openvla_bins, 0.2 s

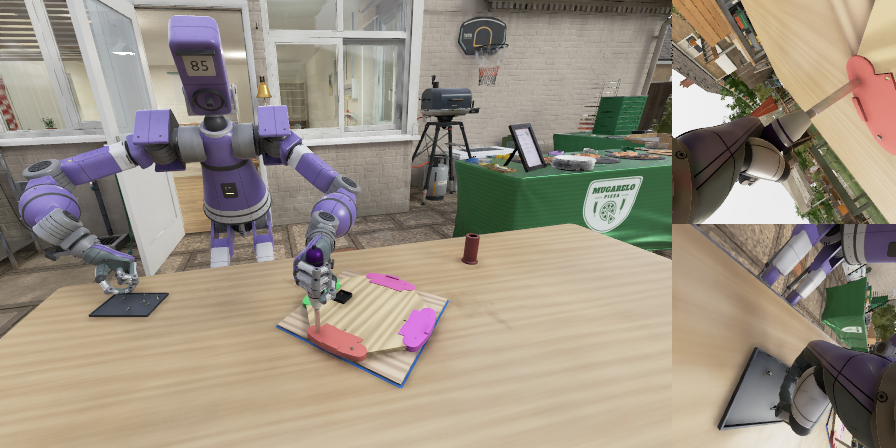R -545 182 784, 43 86 -27, 53 0 85, 0, tips 18 39 106, 19 49 107, 6 44 66, -10 42 59. L -1 121 546, 60 35 -72, 80 -27 53, 0, tips 35 -63 102, 20 -36 70, 6 -35 69, -9 -32 63. Base. Camera 464, -3 -93 -36

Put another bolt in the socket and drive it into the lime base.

128 128 128 128 128 128 0 128 128 128 128 128 128 128 128 128 128 128 128 128 127 128 128 128 128 0 128 128 128 128 128 128 128 128 128 128 128 128 128 128 128
